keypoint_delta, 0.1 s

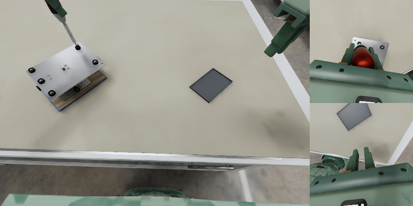R 271 215 269, 0 100 0, 92 0 40, 16. L -295 231 470, 20 96 20, 69 0 -72, 36. Base. Camera 451, 0 86 51, 100 0 0

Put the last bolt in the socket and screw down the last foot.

R500500500 L500503500475499525525500474 B500500500
